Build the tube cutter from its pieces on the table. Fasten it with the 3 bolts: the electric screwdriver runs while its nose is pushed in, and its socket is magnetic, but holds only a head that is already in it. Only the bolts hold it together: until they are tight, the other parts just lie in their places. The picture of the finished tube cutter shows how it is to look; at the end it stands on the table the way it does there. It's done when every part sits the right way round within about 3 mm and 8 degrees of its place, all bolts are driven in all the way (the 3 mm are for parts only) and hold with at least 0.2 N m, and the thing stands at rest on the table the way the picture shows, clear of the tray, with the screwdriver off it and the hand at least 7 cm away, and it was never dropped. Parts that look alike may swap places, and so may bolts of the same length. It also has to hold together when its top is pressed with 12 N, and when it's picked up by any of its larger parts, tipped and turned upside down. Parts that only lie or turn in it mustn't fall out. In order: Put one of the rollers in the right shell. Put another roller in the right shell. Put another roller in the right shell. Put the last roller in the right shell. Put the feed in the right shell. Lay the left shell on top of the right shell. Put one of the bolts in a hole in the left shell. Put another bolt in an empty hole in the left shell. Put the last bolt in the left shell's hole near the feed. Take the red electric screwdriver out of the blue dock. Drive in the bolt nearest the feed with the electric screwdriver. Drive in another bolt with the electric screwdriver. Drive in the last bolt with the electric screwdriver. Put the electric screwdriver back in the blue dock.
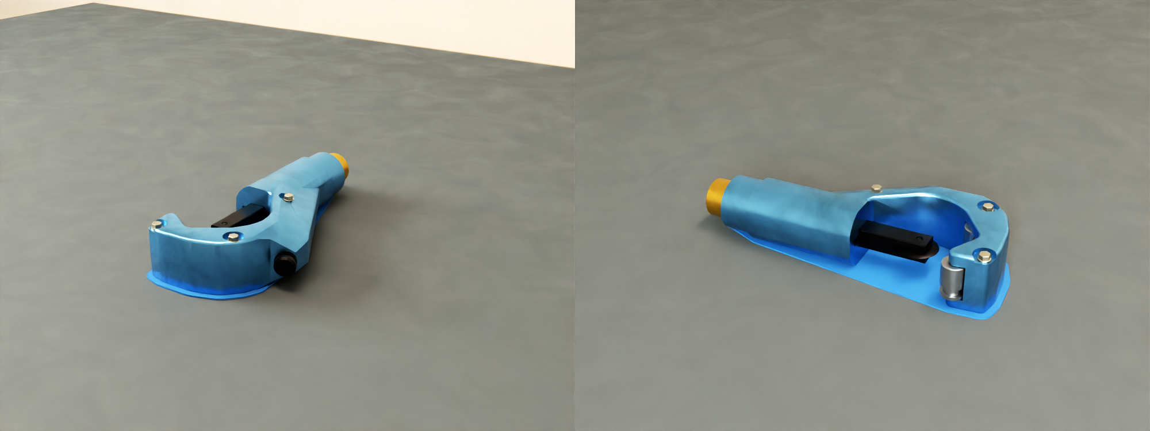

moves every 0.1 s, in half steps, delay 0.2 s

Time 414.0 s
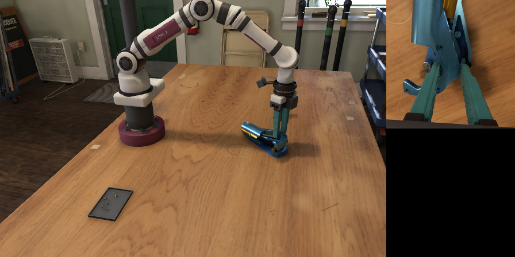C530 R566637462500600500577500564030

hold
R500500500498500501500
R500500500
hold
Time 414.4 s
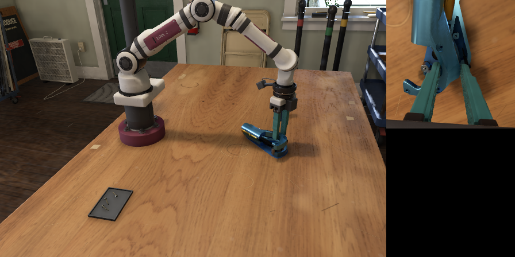C530 R566638463501600501577499563030

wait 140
R501498502
R503498505499500498500
R505500509
R503500510499500498500
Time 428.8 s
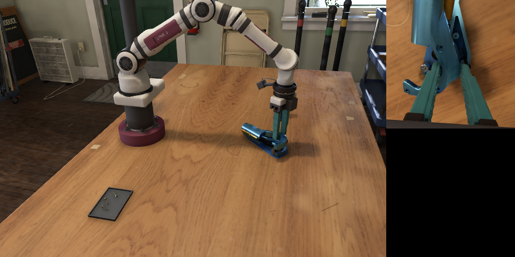C530 R566638463501600500577499563030

R503500510499500498500
R505500509499500498500
R505502509497500499500
R504502507
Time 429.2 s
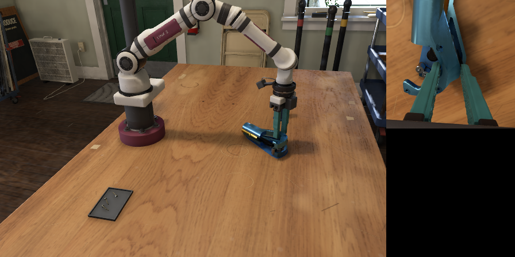C530 R567638465503600499577499564030

R504502507499498498500
R504502507
R503504505499500498500
R501504506499500498500
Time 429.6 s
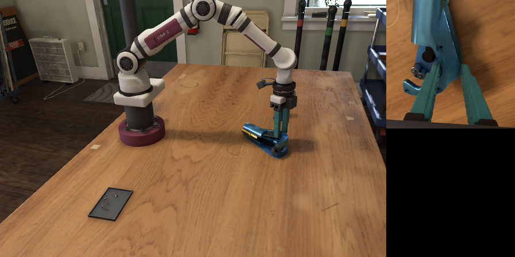C530 R568639467504600498577499564030

R500504504499500498500
R501506502
R500508500
R500506500
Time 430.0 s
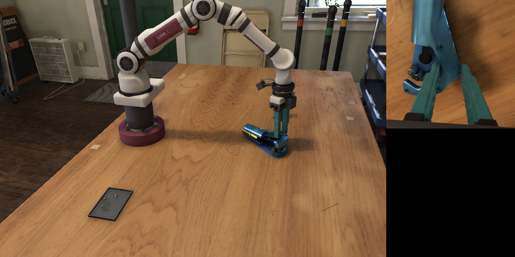C530 R569640468505600497577498564030

R500506500
R500504500
R500502500
R499502503
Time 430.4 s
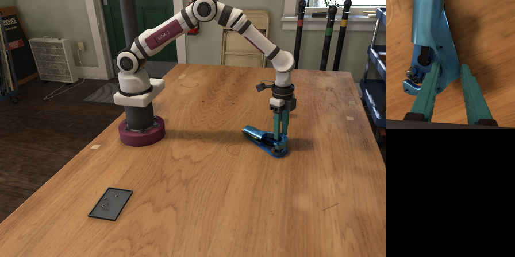C530 R569642468505600497577498564030

R498502504
R498502504
R498502501
R500504500
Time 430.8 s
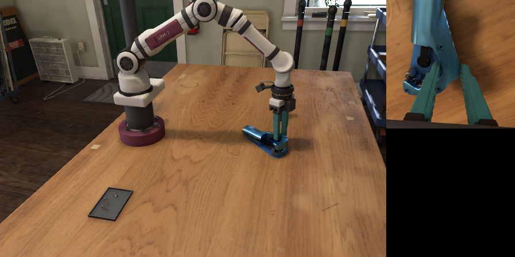C530 R569642468505600497577498564030

R502504499501500502500
R503504501502500503500
R503504501
R500504500503500501500
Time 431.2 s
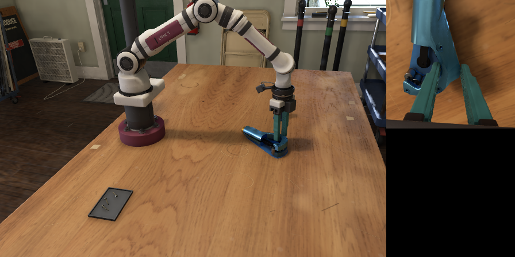C530 R569643468504600497576498564030

R498504497
R496504498
R497504499502500499500
R500504500503500501500
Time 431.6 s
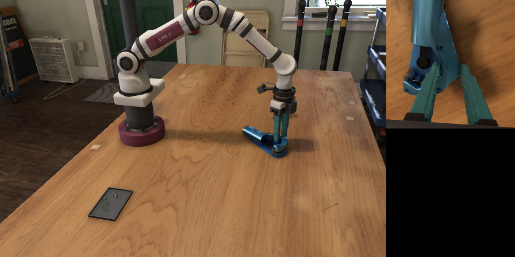C530 R569644468503600499577498564030

R500506500502500503500
R500506500
R500504500
hold
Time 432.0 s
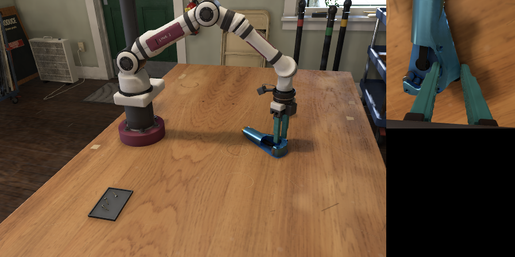C530 R569645468502600500577498564030

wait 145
R500502500500500500514
R500504500500500500504
hold
hold
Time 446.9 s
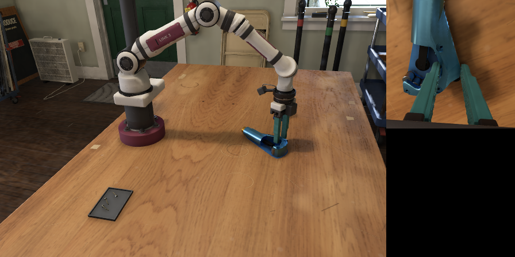C530 R569645468502600500577498564031

hold
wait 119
R500496500
R500492500
R500486500
